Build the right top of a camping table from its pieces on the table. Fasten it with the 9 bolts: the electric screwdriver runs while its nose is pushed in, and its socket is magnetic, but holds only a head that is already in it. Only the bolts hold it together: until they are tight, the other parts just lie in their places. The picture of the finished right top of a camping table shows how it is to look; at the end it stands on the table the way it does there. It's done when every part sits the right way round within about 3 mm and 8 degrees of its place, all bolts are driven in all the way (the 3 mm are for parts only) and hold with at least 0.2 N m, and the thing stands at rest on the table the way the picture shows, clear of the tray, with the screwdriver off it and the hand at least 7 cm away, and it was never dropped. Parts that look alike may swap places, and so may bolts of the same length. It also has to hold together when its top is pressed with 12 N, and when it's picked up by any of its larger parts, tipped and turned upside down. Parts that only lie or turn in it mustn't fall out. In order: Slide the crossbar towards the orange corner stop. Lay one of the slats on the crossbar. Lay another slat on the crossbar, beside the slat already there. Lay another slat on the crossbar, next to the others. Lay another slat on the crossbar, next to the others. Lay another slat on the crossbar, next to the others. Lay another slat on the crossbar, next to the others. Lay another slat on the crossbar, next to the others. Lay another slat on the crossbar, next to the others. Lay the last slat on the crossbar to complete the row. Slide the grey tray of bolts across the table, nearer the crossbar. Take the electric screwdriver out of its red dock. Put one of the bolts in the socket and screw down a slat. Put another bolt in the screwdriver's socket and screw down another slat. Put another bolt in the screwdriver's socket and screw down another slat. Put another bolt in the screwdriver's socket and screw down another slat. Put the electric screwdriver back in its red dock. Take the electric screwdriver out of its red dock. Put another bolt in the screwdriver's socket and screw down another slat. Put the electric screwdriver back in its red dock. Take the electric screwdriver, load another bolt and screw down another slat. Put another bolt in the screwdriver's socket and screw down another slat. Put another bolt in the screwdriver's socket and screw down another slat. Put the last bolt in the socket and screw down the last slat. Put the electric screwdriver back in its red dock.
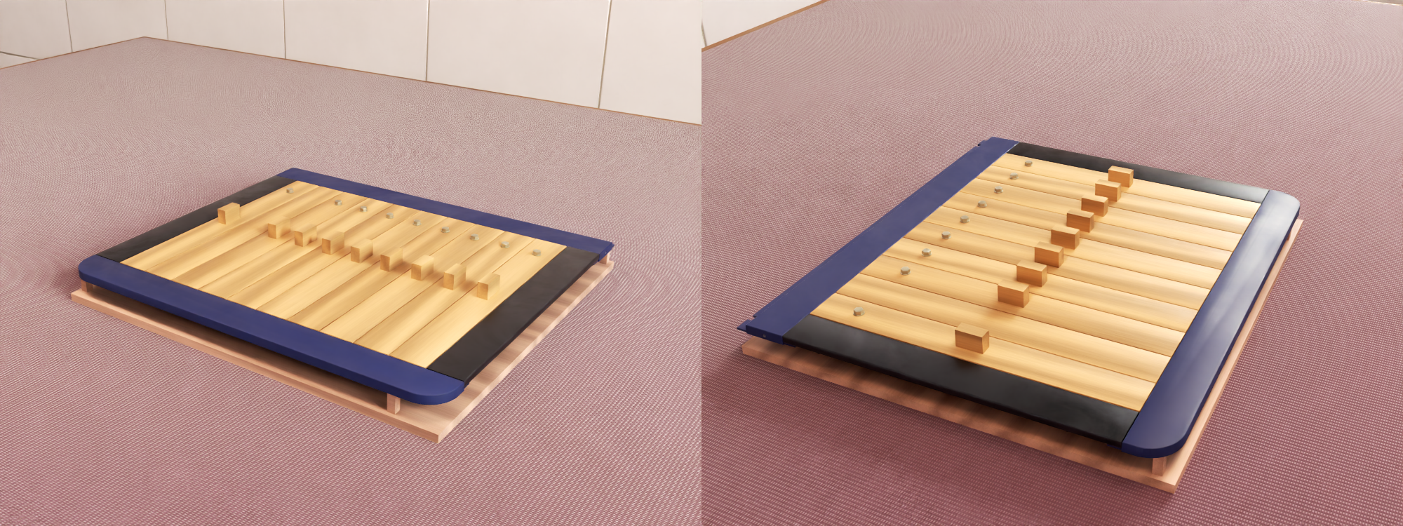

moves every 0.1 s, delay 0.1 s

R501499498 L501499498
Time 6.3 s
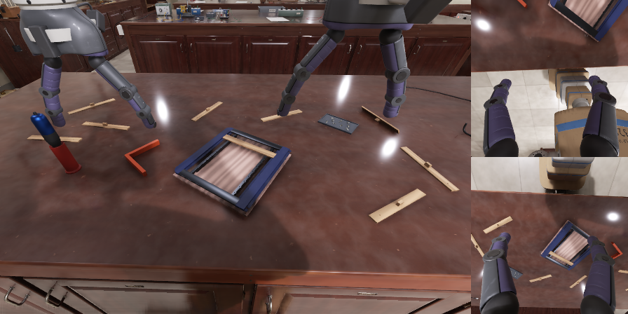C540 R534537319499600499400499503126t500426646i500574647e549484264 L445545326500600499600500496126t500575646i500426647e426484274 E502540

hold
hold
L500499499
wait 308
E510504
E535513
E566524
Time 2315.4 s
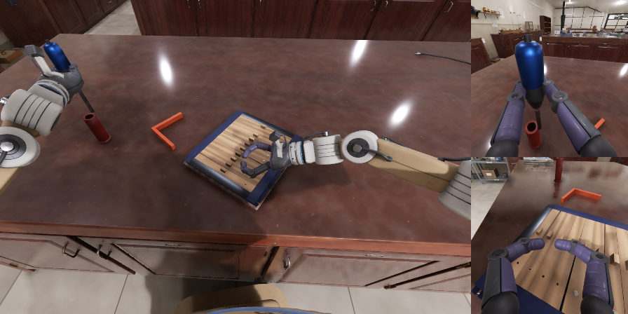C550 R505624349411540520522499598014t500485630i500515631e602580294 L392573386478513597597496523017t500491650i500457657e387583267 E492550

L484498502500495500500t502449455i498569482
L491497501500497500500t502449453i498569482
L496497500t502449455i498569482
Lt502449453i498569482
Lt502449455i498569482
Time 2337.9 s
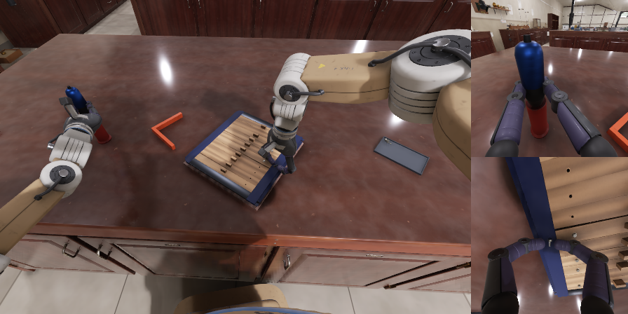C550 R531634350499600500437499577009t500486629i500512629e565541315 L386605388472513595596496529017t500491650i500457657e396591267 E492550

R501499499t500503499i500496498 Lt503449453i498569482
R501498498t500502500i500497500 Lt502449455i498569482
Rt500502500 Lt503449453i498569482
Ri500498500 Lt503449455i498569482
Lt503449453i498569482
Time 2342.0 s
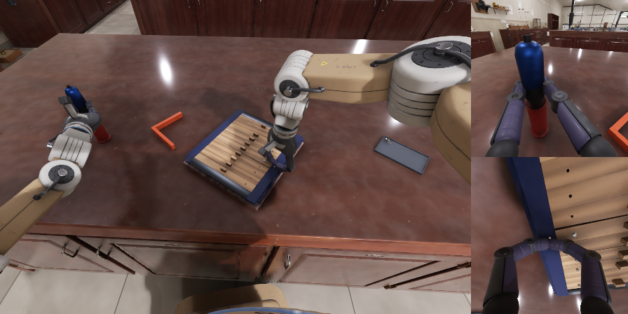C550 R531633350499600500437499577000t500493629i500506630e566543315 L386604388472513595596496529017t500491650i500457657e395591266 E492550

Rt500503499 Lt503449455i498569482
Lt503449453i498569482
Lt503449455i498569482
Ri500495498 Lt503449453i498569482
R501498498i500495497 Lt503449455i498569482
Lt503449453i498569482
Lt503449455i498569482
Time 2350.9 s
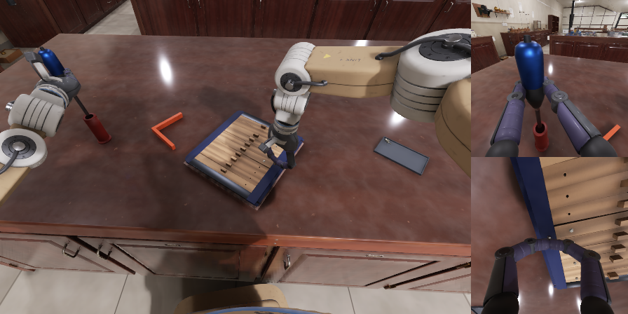C550 R531629350499600500437499577000t500493629i500505630e566541315 L386576388472513595596496529017t500491650i500457657e389584268 E492550

L501487499t503449453i497569482
Lt503449455i497569482
Lt503449453i497569482
Lt503449455i497569482
Lt503449453i497569482
Lt503449455i497569482
Lt503449453i497569482
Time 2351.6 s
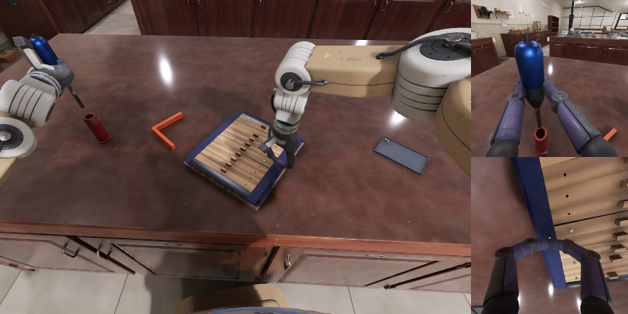C550 R531629350499600500437499577000t500493629i500505630e567540315 L386571388472513595596496529017t500491650i500457657e388581269 E492550

Lt503449455i497569482
Lt503449454i497569482
Lt503449455i497569482
Ri500495496 Lt503449453i497569482
Lt503449455i497569482
Lt503449453i497569482
Lt503449455i497569482
Lt503449453i497569482
Lt503449455i497569482
Lt503449454i497569482
Lt503449455i497569482
Lt503449453i497569482
Lt503449455i497569482
Lt503449453i497569482
Lt503449455i497569482
Lt503449453i497569482
Lt503449455i497569482
Lt503449453i497569482
Lt503449455i497569482
Lt503449454i497569482
Lt503449455i497569482
Lt503449453i497569482
Lt503449455i497569482
Lt503449453i497569482
Lt503449455i497569482
Lt503449453i497569482
Lt503449455i497569482
Lt503449454i497569482
Lt503449455i497569482
Lt503449453i497569482
Lt503449455i497569482
Lt503449453i497569482
Lt503449455i497569482
Lt503449453i497569482
Lt503449455i497569482
Lt503449454i497569482
Lt503449455i497569482
Lt503449453i497569482
Lt503449455i497569482
Rt500502500 Lt503449453i497569482
Lt503449455i497569482
Lt503449453i497569482
Ri500494496 Lt503449455i497569482
Lt503449454i497569482
Lt503449455i497569482
Lt503449453i497569482
Lt503449455i497569482
Lt503449453i497569482
Lt503449455i497569482
Lt503449454i497569482
Lt503449455i497569482
Lt503449453i497569482
Lt503449455i497569482
Lt503449453i497569482
Lt503449455i497569482
Lt503449453i497569482
Lt503449455i497569482
Lt503449454i497569482
Lt503449455i497569482
Lt503449453i497569482
Lt503449455i497569482
Lt503449453i497569482
Lt503449455i497569482
Lt503449453i497569482
Lt503449455i497569482
Lt503449454i497569482
Lt503449455i497569482
L502497498t503449453i497569482
R500499498500501501500 Lt503449455i497569482
R498498498500502502500 L503498497t503449453i497569482
R496498499499502503500 L505498497500501500500t503449455i497569482
R493498499499503505500 L508498496t503449454i497569482
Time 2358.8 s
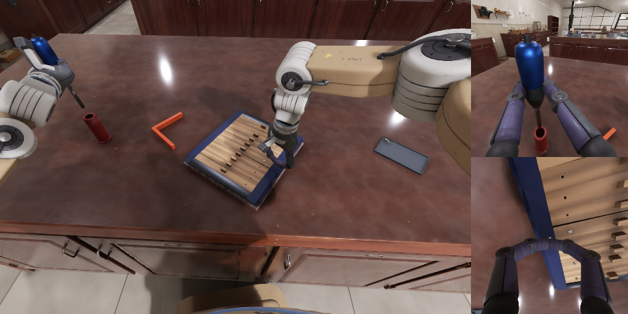C550 R530629350497600500438498579000t500494630i500505630e567541315 L387571387472513595596496529017t500491650i500457657e388581269 E492550

R490498499499504507500 L509499495500501499500t503449455i497569482
R489497499499506508500 L511499495499501498500t503449453i497569482
R487496499499507508500 L512499494499502498500t503449455i497569482
R485496498498507509500 L515498493500502498500t503449453i497569482
R484497498498507510500 L516499492500502498500t503449455i497569482
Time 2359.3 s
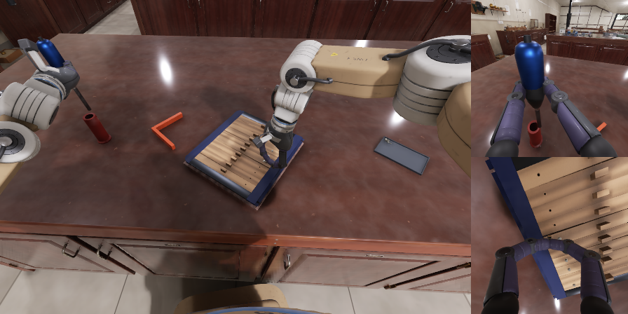C550 R522628351483599498448492585000t500494630i500505630e569543315 L393572385475515596596492526017t500491650i500457657e388583268 E492550

R484496499498507511500 L518499492499502498500t503449454i497569482
R484496499498507511500 L519500491499503498500t503449455i497569482
R485497498499507510500 L521500490499503497500t503449453i497569482e503503499
R485497498499507509500 L522500490499503497500t503449455i497569482
R487497499498507509500 L522499490499503497500t503449453i497569482
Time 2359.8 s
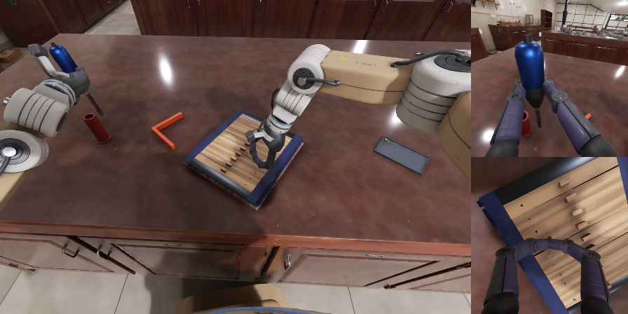C550 R513627351466594499461487591000t500494630i500505630e574547315 L402573381481517597597488522017t500491650i500457657e389586266 E492550

R486497500498507510500 L523500490499503497500t503449455i497569482
R486497499499506510500 L522500490499503496500t503449453i497569482
R486497499499506509500 L522500490499503496500t503449455i497569482
R486497499499507509500 L522500490500503497500t503449454i497569482e504504500
R485497498498507509500e503507499 L522501490500503497500t503449455i497569482
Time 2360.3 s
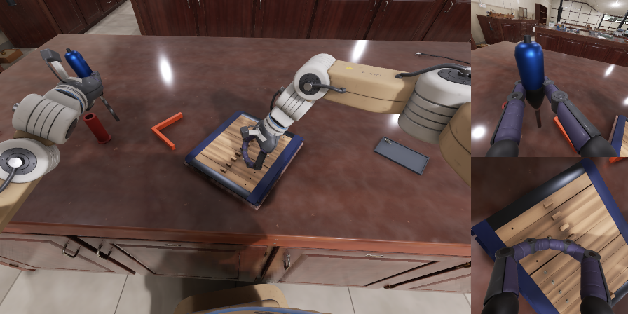C550 R506626351452588501473484595000t500494630i500505630e576551314 L413574376487520597597482517017t500491650i500457657e392589265 E492550

R486497498498506509500 L522501490499503497500t503449453i497569482
R486496499499506509500 L522501490499503497500t503449455i497569482
R486497499499507509500 L521501490499503497500t503449453i497569482
R486497499499507509500 L520500491499503497500t503449455i497569482
R486497498498506509500 L520501491499503497500t503449454i497569482
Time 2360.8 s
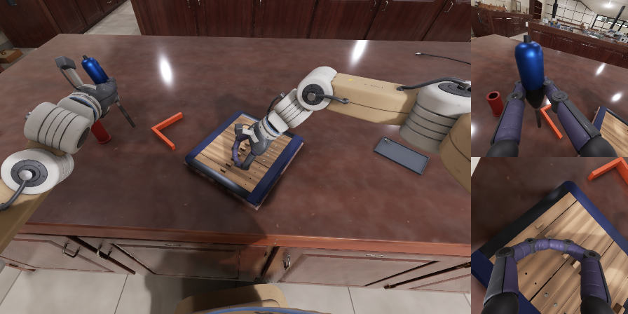C550 R498625351439579505487484598000t500494630i500505630e579556313 L424576372493522597596476512017t500491650i500457657e394592265 E492550

R485497499499506509500 L521500490500503497500t503449455i497569482e505502501
R485497499499507509500 L522501490499503497500t503449453i497569482
R486498498499506509500 L522500489499503497500t503449455i497569482
R486498499498506509500 L522501489499503497500t503449453i497569482
R485498499498506509500 L522501490500503497500t503449455i497569482
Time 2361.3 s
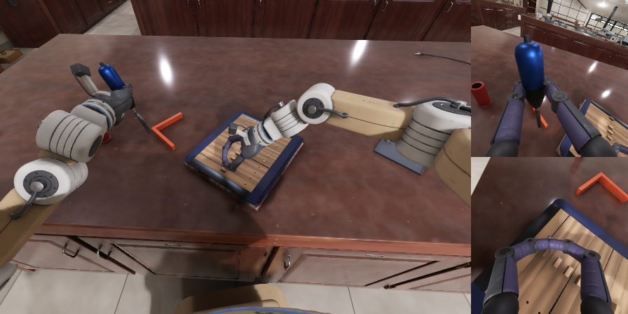C550 R490624351429569510500486599000t500494630i500505630e581563311 L434577367500524597595471507017t500491650i500457657e397594264 E492550

R485497499499507509500 L522502490499503497500t503449454i497569482
R486497498499507508500 L522500490499503496500t503449455i497569482e506502502
R486497498499506509500 L522500489499503496500t503449453i497569482
R485497498499506509500 L521500490500503497500t503449455i497569482
R485498499499507509500 L520501490499503497500t503449453i497569482
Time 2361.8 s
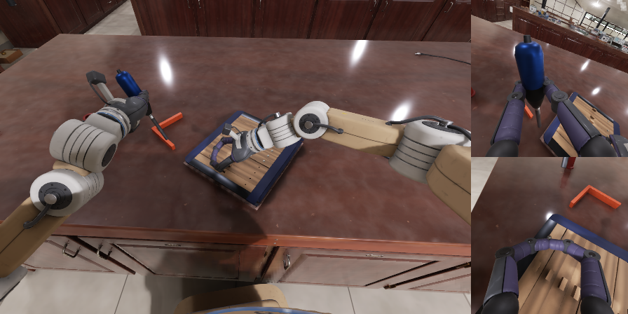C550 R482624352420558517514490599000t500494630i500505630e581570309 L445578362506525597593464503017t500491650i500457657e400595265 E492550

R486498499499507509500 L519501491499502497500t503449455i497569482
R486497498499506508500 L517501492499502498500t503449453i497569482
R486497498499505508500 L515499493500502498500t503449455i497569482
R487497499499505507500 L514499493500502498500t503449454i497569482
R490497499499505507500 L512499494t503449455i497569482
